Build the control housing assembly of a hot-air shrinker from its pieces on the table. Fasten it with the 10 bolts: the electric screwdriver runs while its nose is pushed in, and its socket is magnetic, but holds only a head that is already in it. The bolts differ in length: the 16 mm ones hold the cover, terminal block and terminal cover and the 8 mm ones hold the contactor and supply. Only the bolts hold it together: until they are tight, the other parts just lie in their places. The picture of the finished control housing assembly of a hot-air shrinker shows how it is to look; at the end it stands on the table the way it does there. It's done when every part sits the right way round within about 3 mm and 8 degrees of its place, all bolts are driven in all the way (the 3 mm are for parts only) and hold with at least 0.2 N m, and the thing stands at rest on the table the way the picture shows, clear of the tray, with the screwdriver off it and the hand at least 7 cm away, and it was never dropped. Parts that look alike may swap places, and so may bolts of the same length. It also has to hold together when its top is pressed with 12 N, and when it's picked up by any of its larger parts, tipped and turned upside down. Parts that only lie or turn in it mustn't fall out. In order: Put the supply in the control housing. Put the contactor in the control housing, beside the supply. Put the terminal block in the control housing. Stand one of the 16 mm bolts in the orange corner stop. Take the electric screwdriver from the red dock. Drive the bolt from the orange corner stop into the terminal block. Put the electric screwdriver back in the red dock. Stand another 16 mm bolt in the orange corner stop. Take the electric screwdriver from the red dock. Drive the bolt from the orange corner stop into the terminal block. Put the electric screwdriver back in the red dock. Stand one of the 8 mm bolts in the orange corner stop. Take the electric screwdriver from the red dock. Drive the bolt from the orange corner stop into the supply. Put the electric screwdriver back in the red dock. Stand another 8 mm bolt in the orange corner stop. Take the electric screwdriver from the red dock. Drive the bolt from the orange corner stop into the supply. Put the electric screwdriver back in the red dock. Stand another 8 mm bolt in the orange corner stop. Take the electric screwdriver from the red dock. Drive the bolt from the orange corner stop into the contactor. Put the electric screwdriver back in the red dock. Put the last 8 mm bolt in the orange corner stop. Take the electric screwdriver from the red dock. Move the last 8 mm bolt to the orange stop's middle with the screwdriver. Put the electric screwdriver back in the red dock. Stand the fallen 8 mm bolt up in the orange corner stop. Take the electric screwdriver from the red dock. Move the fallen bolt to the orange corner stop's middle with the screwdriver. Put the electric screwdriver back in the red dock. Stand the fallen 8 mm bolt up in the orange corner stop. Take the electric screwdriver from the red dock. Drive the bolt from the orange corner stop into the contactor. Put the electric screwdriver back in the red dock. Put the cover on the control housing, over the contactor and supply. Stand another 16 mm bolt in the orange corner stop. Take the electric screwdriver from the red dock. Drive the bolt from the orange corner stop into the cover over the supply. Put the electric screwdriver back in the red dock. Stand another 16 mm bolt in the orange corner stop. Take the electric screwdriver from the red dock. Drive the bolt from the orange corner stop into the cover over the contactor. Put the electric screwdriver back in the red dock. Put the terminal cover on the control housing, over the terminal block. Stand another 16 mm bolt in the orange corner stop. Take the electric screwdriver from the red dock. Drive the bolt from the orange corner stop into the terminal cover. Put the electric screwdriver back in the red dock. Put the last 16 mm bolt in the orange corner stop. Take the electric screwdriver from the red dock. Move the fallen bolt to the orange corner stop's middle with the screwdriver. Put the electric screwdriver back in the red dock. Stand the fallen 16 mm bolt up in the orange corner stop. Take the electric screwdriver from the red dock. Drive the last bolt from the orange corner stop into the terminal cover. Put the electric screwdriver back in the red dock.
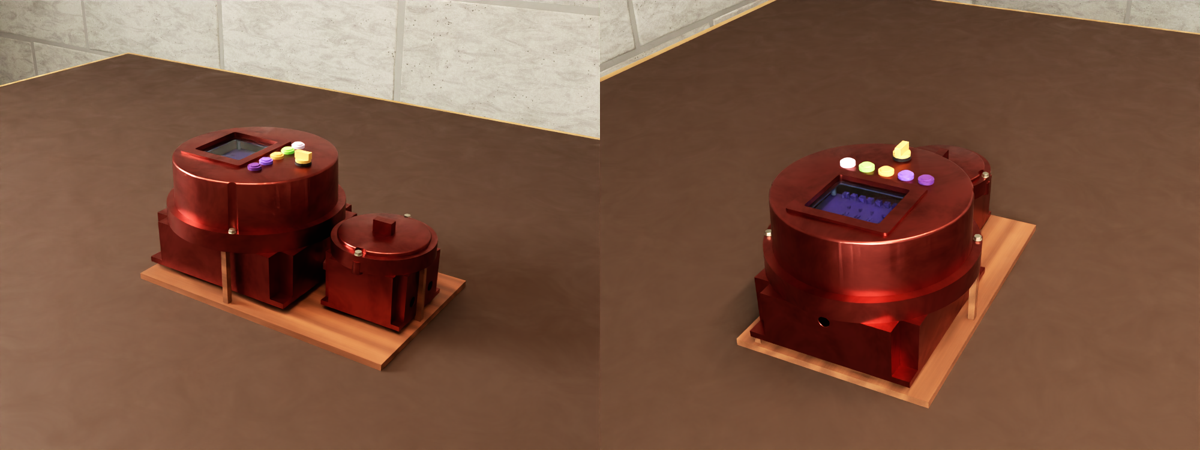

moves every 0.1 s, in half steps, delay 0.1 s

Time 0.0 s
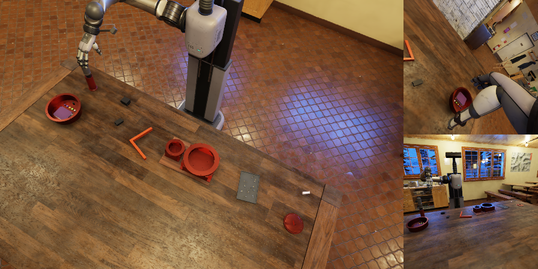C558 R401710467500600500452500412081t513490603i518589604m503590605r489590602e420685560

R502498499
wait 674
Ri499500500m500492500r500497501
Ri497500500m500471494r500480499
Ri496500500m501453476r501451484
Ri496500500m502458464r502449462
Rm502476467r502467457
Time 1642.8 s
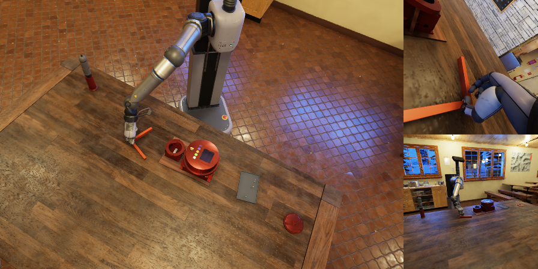C558 R443785410500600497492497400003t515528590i515552592m505536562r492534555e491695465

R490474504
R493482504
hold
hold
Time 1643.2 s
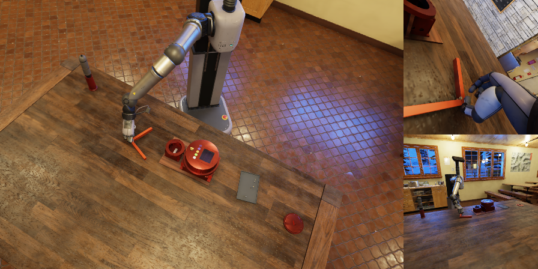C558 R442781410500600497492497400003t515528590i515552592m505536562r492534555e491692465

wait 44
Rt500500501
Rt500496505i499504506m500501505r500500502
Rt500487512i499516513m499505521r500499514
Rt500475514i501529513m498525538r498511535
Rt499469509i503531506m498545537r497536545
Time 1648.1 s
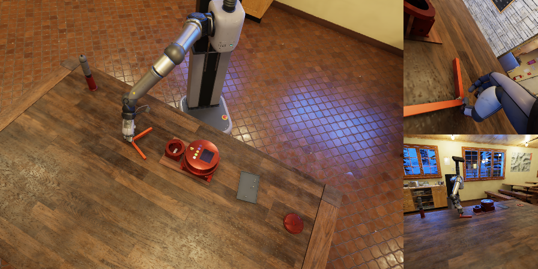C558 R442780410500600497492497400011t515523595i514558599m505536569r492533559e491692465

Rt499474502i501520500m499543522r496557532
Rt498485498i503509498m500528505r499542513
Rm500516499r501521500
Rr501509498
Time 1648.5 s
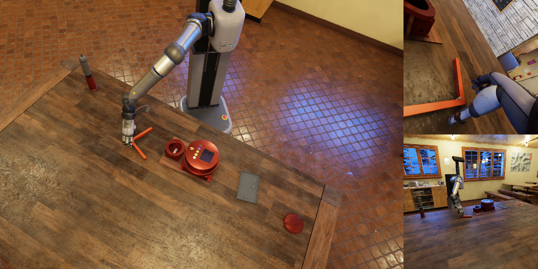C558 R442780410500600497492497400080t514492604i516588605m503581606r488581604e491692465

Rm500505500
hold
hold
hold
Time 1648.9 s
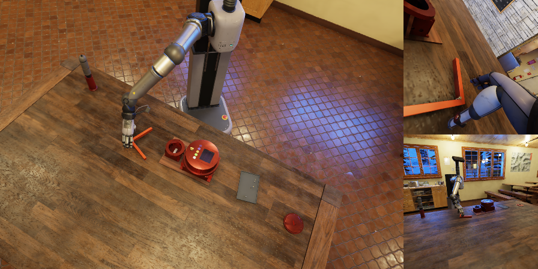C558 R442780410500600497492497400081t512490603i518588605m503590605r489590602e491692465

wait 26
R499498503500502500500
R495496510496506498500
R489494521492510495500t500501500i500501500m500499500r500499500
R482490535486516492500
R474486549482520490500i500499500m500498500r500499500
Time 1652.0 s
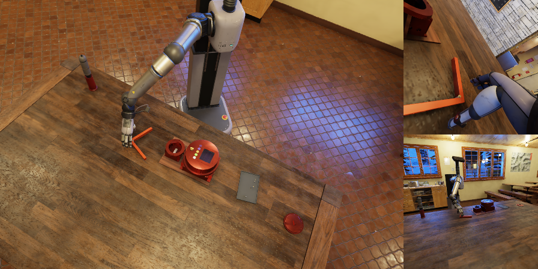C558 R441780411501600495488495401081t512490603i518588605m503590605r489590602e490691466

R468484562478526488500i500499500
R467482572477530486500t500501500m500498500r500499500
R466482578474532485500
R465482580474532485500t500502501i500499501m500498500r500498500
